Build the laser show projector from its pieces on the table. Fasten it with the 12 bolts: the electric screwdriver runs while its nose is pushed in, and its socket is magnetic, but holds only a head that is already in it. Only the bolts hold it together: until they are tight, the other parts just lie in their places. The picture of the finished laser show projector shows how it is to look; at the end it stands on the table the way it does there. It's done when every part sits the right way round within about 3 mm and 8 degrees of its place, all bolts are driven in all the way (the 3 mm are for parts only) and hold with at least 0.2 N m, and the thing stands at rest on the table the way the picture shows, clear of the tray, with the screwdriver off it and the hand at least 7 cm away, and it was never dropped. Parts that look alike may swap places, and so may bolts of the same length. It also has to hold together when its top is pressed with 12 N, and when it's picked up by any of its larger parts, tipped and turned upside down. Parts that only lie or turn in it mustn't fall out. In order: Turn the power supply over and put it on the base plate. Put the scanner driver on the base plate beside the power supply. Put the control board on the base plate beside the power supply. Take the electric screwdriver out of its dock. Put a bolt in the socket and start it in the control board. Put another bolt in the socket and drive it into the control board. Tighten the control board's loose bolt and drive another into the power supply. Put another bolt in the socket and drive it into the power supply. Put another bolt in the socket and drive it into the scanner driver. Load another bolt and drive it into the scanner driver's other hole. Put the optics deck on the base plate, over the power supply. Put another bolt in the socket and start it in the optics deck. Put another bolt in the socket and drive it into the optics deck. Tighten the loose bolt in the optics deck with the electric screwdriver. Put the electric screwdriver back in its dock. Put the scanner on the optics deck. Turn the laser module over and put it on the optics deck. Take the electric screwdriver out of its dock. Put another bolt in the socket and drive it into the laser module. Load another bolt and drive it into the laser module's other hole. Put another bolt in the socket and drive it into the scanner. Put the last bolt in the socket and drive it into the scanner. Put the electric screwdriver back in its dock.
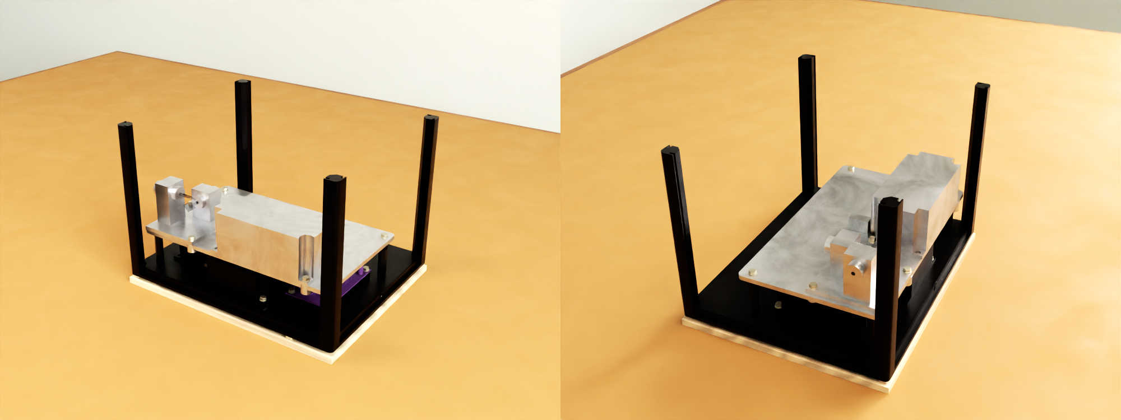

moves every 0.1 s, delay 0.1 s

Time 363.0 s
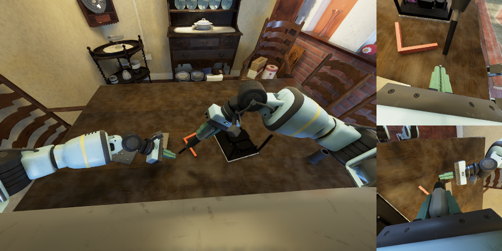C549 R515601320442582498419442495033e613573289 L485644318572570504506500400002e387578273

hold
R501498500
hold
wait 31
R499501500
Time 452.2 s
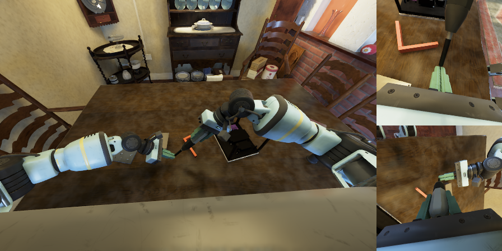C549 R509608321442581498419442496033e608580290 L484645318571570504506500400001e387582271

R497503500
hold
hold
R501499500
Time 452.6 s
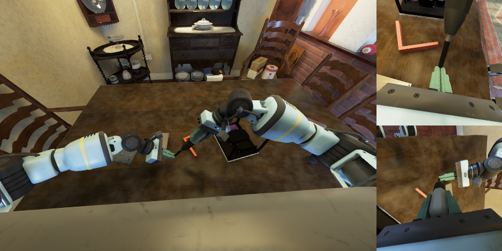C549 R509609321442581497419442496033e608580290 L484645318571570504506500400001e387582271

R502497500
R502497499
R501497499
hold
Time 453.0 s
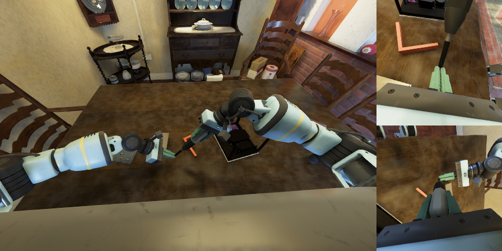C549 R510608321442581498419442496033e608580290 L484644318572570504506500400002e387582271

hold
hold
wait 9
L500500500500500500522
hold
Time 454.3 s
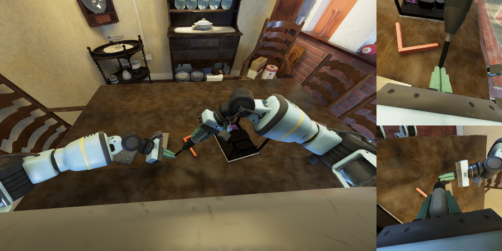C549 R510608321442581498419442496033e609580290 L485644318572569504506500400002e387582271

hold
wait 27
R501498499 L500501499
R501496499 L499503499
R504493500 L496504499500500502500
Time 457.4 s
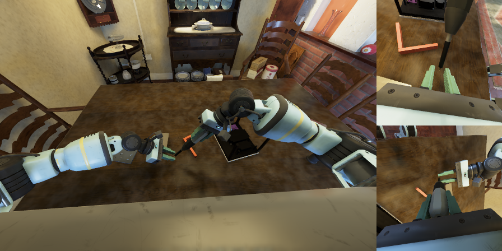C549 R510608320442581498419442496033e609580290 L485644318572569504506500400024e387582271

R507491501500500500500 L492504499500500505500
R512488502500500499500 L487500498499500511500
R517485503500500497500 L482494497499500519500
R523481504501500496500 L478485499499500526500e502467520
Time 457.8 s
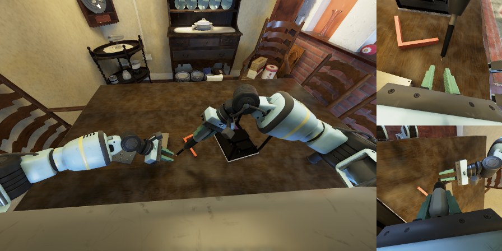C549 R513604321443582497418443496033e611577289 L481646317566575503506500400024e386580272

R527479504501500494500 L474476501498500532500
R531478505501500492500 L473470501498500534500
R534477507501500491500 L475472500498500531500
R536479507500500490500 L480478499498500525500
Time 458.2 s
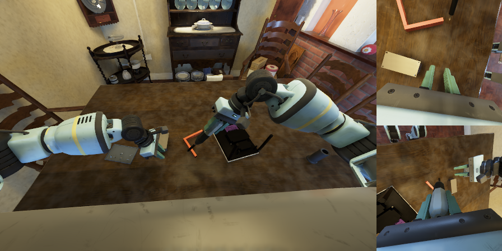C549 R524596322451587498413451496033e615570289 L470636317528596502506500400024e389565281

R536483506500500489500 L487485498498500517500e515481514
R536489506501500489500 L493492498499500510500
R536496507501500489500 L497496499
R534502507501500490500 L500499499
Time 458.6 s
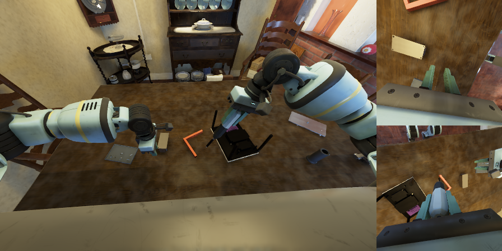C549 R540589326466594499406466495033e620562288 L464629317501600500506500400024e394557287

R534504508501500490500
R533508507501500489500
R532512506501500489500 L500500500
R530514504501500490500
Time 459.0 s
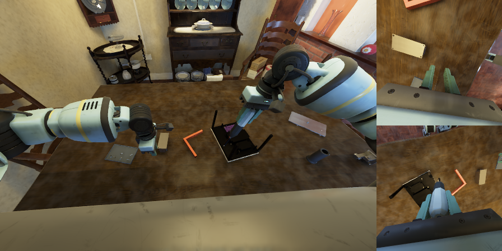C549 R555591329482598500402482495033e623560285 L464629317500600500506500400024e395557287

R527515503500500492500
R521515502500500493500
R515513502500500495500
R510509502500500497500
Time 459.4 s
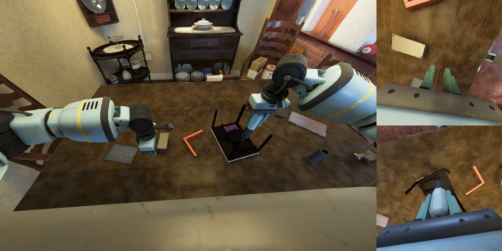C549 R566598330495600501400495495033e626560282 L464629317500600500506500400024e395557287

R506507502500500498500
R502504501
R500501500
hold
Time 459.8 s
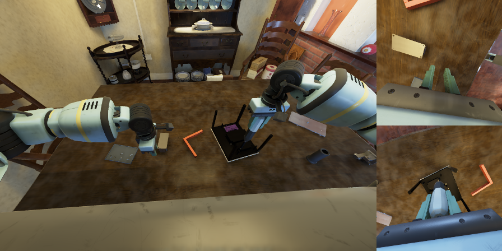C549 R570602331498600501400498494033e627561281 L464629317500600500506500400024e395557287

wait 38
R500499500
R500500500
R500502499
R500503499
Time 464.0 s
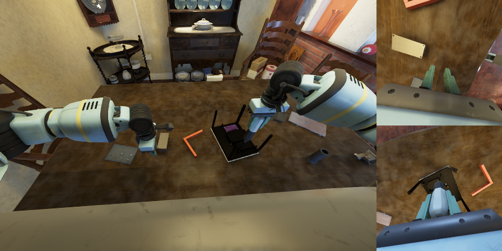C549 R570602331498600501400498494033e627561281 L464629317500600500506500400024e395557287

R500504500
R500504500500500499500
R500504500
R500504500
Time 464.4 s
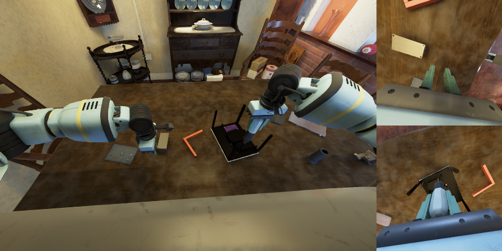C549 R570605331499600501400499494033e627562281 L464629317500600500506500400024e395557287

R500504500
R500504500
R500504500
R500503500
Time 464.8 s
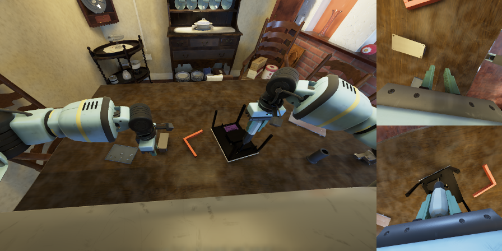C549 R570607331499600501400499494033e627563281 L464629317500600500506500400024e395557287

R501502500
R501502501
R501502501
R500502501
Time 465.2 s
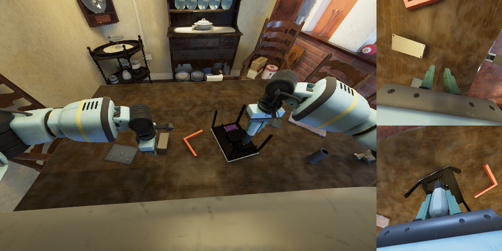C549 R570609332498600501400499494033e627564281 L464629317500600500506500400024e395557287

R500503501
R500503501
R500503500
R500504500
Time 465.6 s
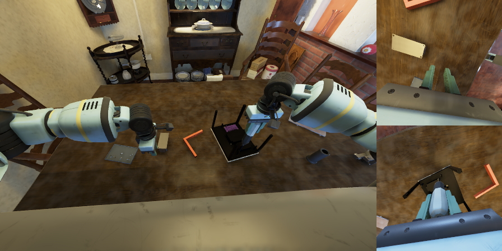C549 R570611332498600501400498495033e627564280 L464629317500600500506500400024e395557287

R500504500
R500499500
hold
hold
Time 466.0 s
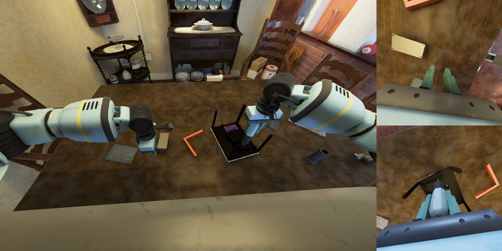C549 R570611332499600501400499494033e626565281 L464629317500600500506500400024e395557287

hold
R500499500
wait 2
R500501500
R500502500
R500504500
hold
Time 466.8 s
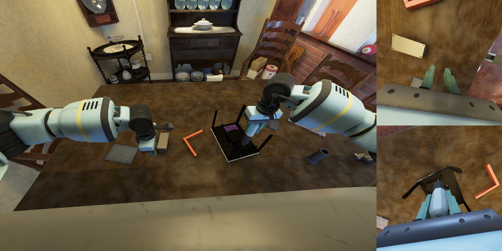C549 R570611332499600501400499494033e626565281 L464629317500600500506500400024e395557288

R500504500
hold
hold
hold
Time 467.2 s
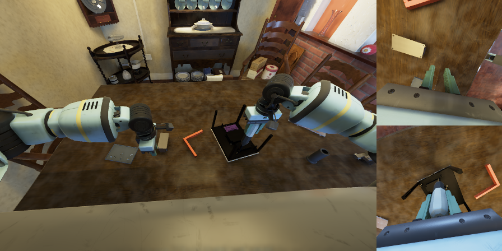C549 R570612332499600501400499494033e626565281 L464629317500600500506500400024e395557288

hold
hold
hold
R501503500
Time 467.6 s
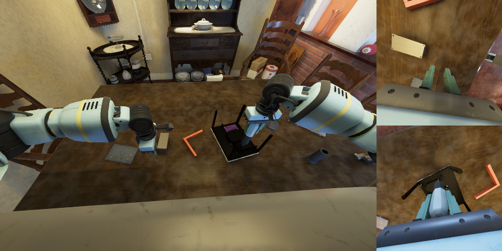C549 R570612332499600501400499494033e626565281 L464629317500600500506500400024e395557287

R501504500
hold
R500504500
hold
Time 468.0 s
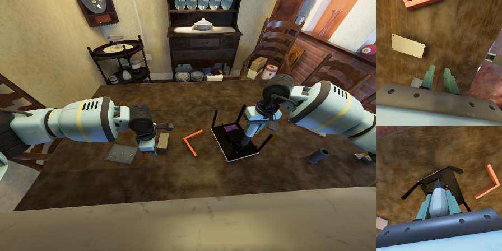C549 R570612332499600501400499494033e627565281 L464629317500600500506500400024e395557288

R500504500
hold
R501504500501500500500
R501505500
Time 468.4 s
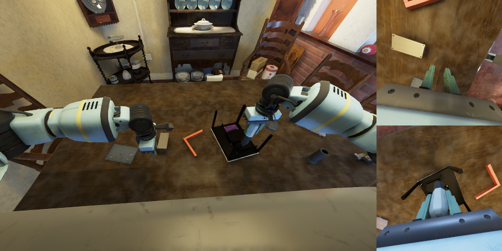C549 R570613332499600501400499494033e626565281 L464629317500600500506500400024e395557288

hold
hold
hold
hold
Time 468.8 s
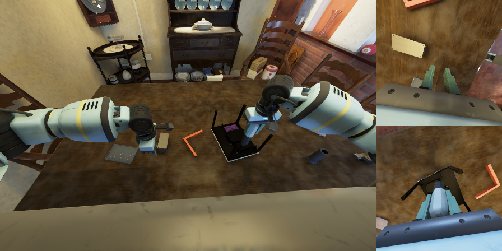C549 R570613332499600501400499494033e627565281 L464629317500600500506500400024e395557288

hold
R500504500
hold
R500506501
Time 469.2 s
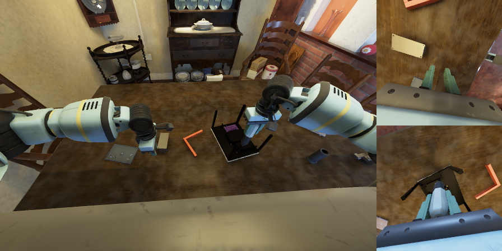C549 R570613332499600501400499494033e627565281 L464629317500600500506500400024e395557288

R500504501
hold
R501504500
hold
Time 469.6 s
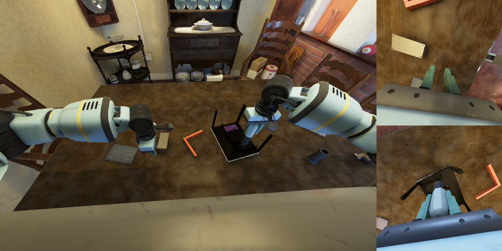C549 R570613332499600501400499494033e626565281 L464629317500600500506500400024e395557288

hold
R500505500
hold
hold
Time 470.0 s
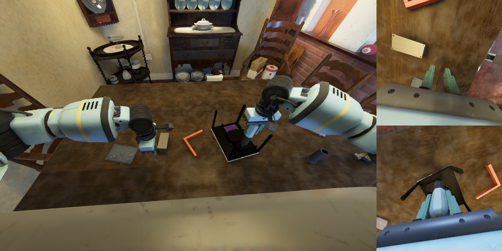C549 R570613332499600501400499494033e627565281 L464629317500600500506500400024e395557288

hold
hold
hold
hold
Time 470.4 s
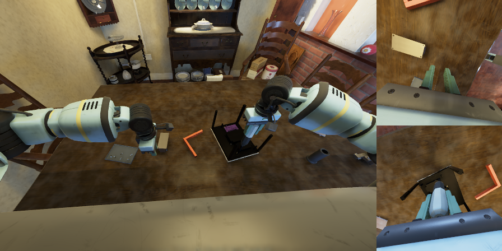C549 R570613332499600501400499493033e626565281 L464629317500600500506500400024e395557288

hold
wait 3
R501505500
hold
hold
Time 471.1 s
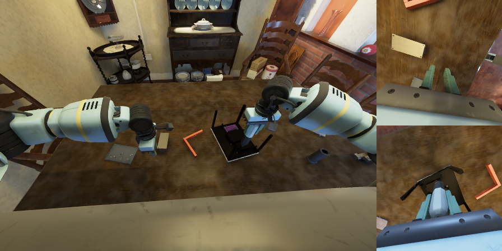C549 R570613332499600501400499494033e627565281 L464629317500600500506500400024e395557288

hold
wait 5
Re497516498
hold
hold
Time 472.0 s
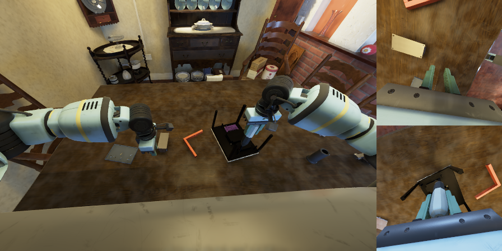C549 R570613332499600501400499494033e626567280 L464629317500600500506500400024e395557287

R500504501
hold
hold
hold
hold
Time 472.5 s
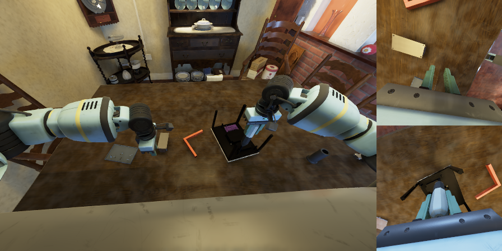C549 R570613332499600501400499494033e626569280 L464629317500600500506500400024e395557287

hold
hold
hold
hold
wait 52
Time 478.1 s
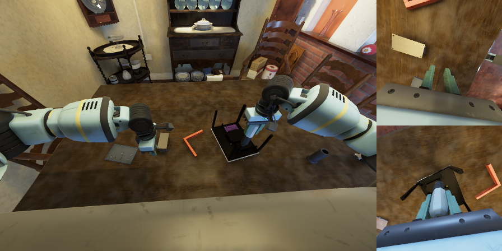C549 R570613332499600501400499494033e626569280 L464629317500600500506500400024e395557287

hold
hold
hold
hold
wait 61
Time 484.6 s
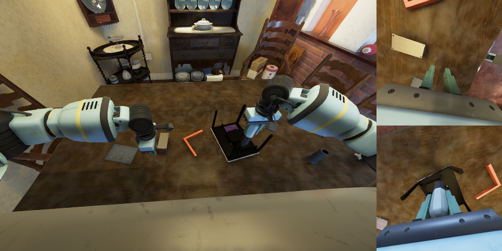C549 R570613332499600501400499495033e626569280 L464629317500600500506500400024e395557287

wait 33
L500500501500500500505
L499499502500502500500
R500503500 L497498504500506500500
R500501500 L494497508499511500500
R500499500 L492495512499517500500
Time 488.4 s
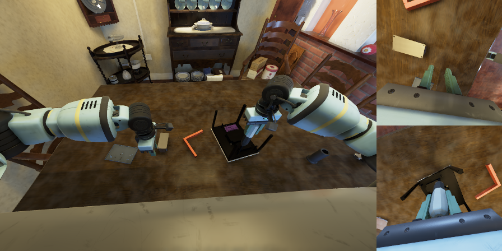C549 R570613332499600501400499495033e626569280 L463628317500600500502500400029e394557287

R500496500 L488493517499524500500
R500493499 L484491522499530500505e498490499
R501487500 L479490526499536500500
R501481500 L476488527499541500500
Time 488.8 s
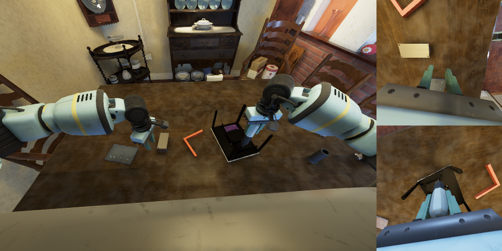C549 R570612331499600502400499494033e626568280 L458625324500600498468498405034e393554287

R501480500 L475489527499542500500
R502478500 L476488528499542499500e500492501
R502476500 L476489528498543499500
R501475499e502484503 L477489527498543499500
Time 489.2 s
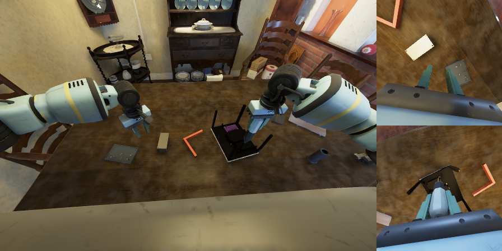C549 R570603332499600502400499494033e626565281 L447620337499600496419497441034e393551287

R500472497500502500500e504478502 L478489526498542499500
R500471491500504500500e506475499 L480489525499539499500
R500471483500506500500e509473495 L482490522499534499500
R500469476500509500500e510475492 L485491518499527499500
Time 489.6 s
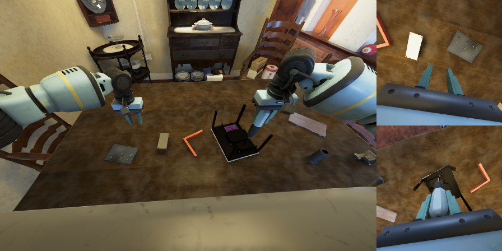C549 R571592330499600502400499497033e627557282 L437615349499600494400498499034e395549289

R501468471500512500500e511476489 L489494514499521500500
R502468466499514500500 L492496511500514500500
R503470465499514500500e511483485 L495498507500508500500
R503475468500512500500
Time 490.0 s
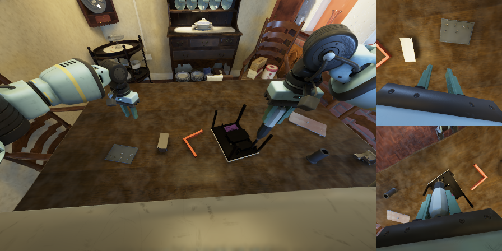C549 R571579318499600502401499514033e632547277 L432612356498600493405500531034e399548291

R503481474500510500500
R502488482499507500500 L499502499500500500500
R500491490500504500500
R500496496
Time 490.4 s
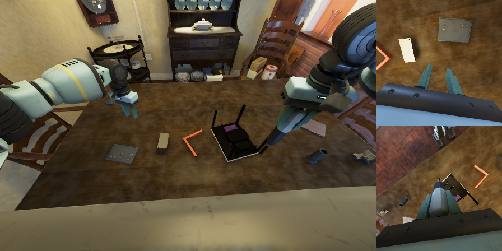C549 R572571307500600502404499529033e635543273 L432613357498600493406500534034e399548291

hold
hold
R500499500
hold
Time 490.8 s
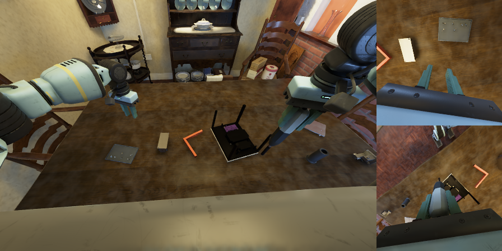C549 R572570306500600502405499530033e635543272 L431613357498600493406500534034e399548291

B500499500
B500498500
B500496500
B500494500
B500492500
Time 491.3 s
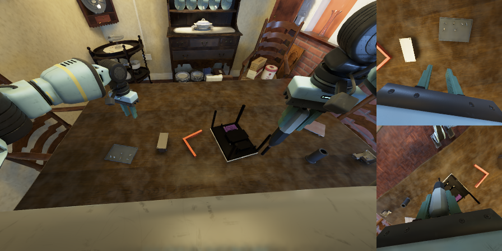C549 R572570306500600502405499530033e635543272 L432613357498600493406500534034e399548291

L501500500 B500491500
B500489500
B500487500
B500486500
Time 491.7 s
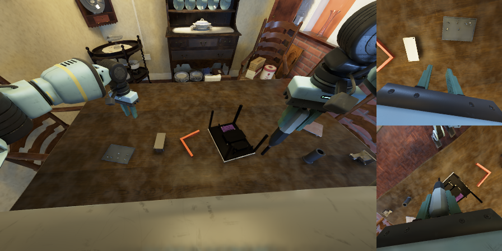C549 R572570306500600502405499530033e635543272 L432613357498600493406500534034e399548291

B500484499
B500483499
B500481500
B500480500
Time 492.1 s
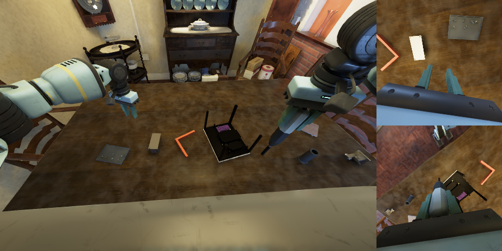C549 R572570306500600502405499530033e634543272 L432613357498600493406500534034e399548291

B500478500
B500477500
B500475500
B500474499
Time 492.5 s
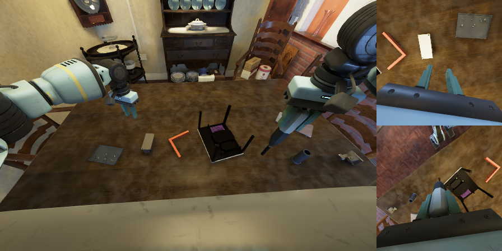C549 R572570306500600502405499530033e634543272 L432613357498600493406500534034e398548291

B500472499
B500471500
B500470500
B500469499
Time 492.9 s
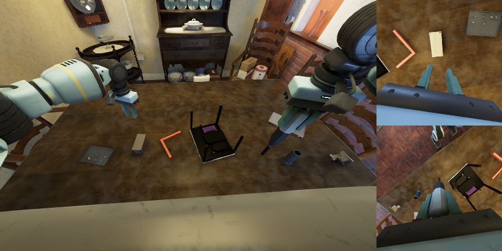C549 R572570306500600502405499530033e634543272 L432613357498600493406500534034e398548291

B500468499
B500467500
B500466500
B500465499
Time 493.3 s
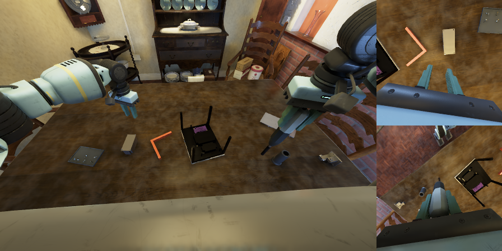C549 R572570306500600502405499530033e634543272 L432613357498600493406500534034e398548291

B500464499
B500463500
B500462500
B500462499
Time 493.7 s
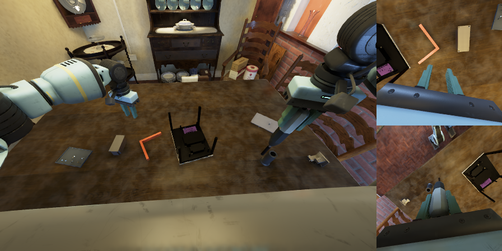C549 R572570306500600502405499530033e633543272 L432613357498600493406500534034e397548291

B500462499
B500461500
B500460500
B500460499
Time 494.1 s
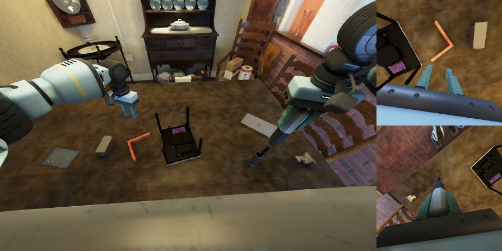C549 R572570306500600502405499530033e633543272 L432613357498600493406500534034e397548291

B500460499
B500459499
B500459500
B500459500
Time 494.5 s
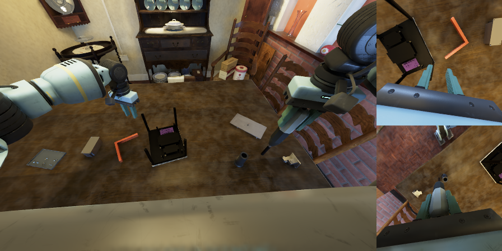C549 R572570306500600502405499530033e633543272 L432613357498600493406500534034e397548291

B500459499
B500459499
B500459500
B500459500
